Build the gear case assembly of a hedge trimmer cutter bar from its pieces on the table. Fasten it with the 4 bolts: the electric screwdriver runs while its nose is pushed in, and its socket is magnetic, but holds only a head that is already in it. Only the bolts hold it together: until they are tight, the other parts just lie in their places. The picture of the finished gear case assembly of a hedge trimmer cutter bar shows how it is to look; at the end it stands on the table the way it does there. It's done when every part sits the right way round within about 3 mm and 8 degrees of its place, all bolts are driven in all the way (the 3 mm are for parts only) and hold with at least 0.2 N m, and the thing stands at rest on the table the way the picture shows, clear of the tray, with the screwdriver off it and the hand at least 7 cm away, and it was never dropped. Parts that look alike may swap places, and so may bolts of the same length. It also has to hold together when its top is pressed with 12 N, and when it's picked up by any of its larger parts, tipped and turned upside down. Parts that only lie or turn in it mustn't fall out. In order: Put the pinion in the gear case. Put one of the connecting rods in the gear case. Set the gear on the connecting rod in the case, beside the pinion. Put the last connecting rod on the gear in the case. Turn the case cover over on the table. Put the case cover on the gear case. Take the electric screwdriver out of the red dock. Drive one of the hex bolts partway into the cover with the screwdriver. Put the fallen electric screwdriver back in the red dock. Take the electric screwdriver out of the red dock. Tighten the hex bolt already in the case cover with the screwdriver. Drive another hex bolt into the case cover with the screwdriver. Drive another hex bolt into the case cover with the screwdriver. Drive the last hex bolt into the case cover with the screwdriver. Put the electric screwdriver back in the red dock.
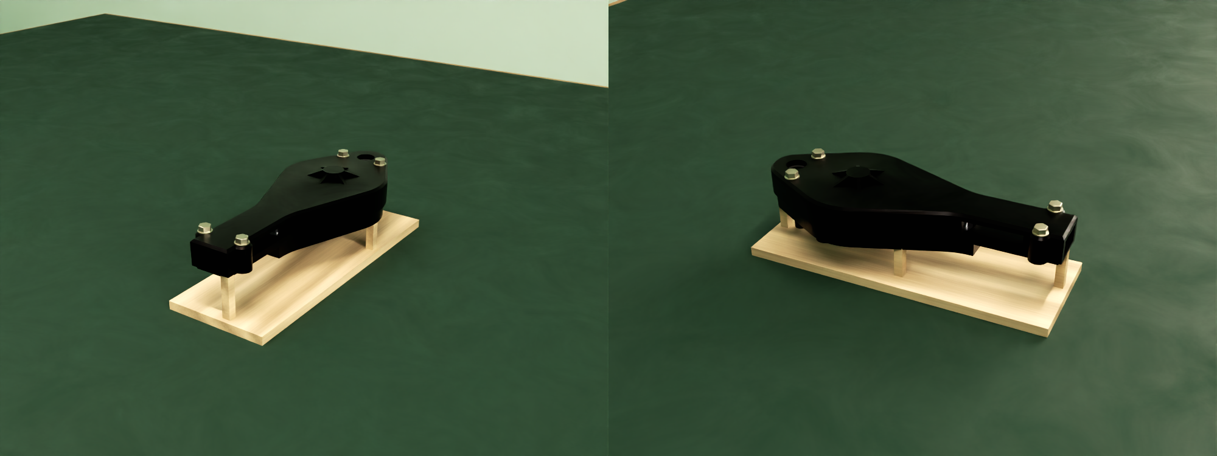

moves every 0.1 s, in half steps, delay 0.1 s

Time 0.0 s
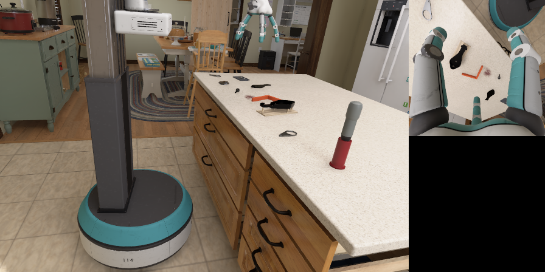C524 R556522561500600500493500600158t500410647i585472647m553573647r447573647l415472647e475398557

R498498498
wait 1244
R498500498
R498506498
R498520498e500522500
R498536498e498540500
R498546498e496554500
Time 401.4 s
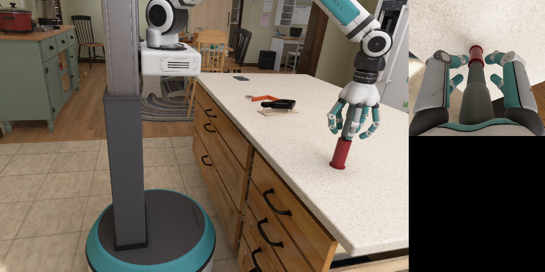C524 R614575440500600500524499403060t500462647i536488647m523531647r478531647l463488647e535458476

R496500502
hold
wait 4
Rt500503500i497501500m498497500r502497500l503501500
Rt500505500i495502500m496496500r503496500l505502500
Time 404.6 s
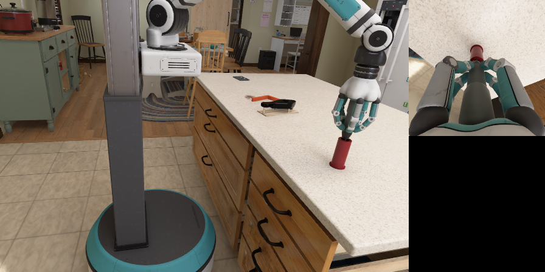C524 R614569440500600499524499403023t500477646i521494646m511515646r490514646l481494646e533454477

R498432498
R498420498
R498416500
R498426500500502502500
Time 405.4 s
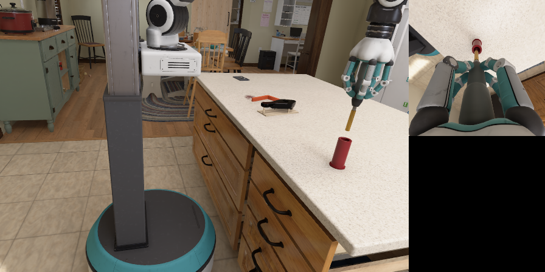C524 R614545440500600500524500403023t500477646i521494646m511515646r490514646l481494646e527446480

Ri459512465
R498496500
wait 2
Rr524468464
Rt500529480
hold
Ri458512465l541513464
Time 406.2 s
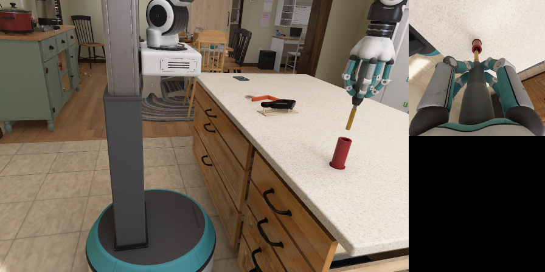C524 R614545440500600500524500403023t500477646i521494646m511515646r490514646l481494646e527446480

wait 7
R498496502
R497496512500496500500
R495498526500494500500
R493496550500490498500i458512464
R490498571500484498500
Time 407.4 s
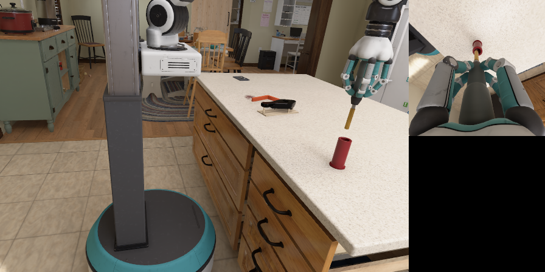C524 R613545444500600500527500404023t500477646i521494646m511515646r490514646l481494646e526444483

R489498589500480500500
R492502601500478500500
R496504604500478500500
R498504604500478500500
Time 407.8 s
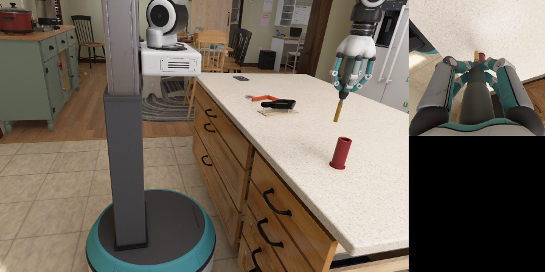C524 R612546464500600499541499409023t500477646i521494646m511515646r490514646l482494646e524439492

R494506605500478500500
R490504607502476500500l541513463
R490502605502476500500
R492500603502478500500
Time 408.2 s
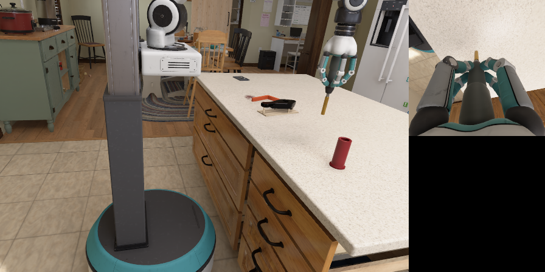C524 R611548487500600499557499418023t500477646i521494646m511515646r490514646l482494646e522436501

R492504601502478502500
R494504601500478500500t500529481
R494506603500478500500
R494504606502476500500
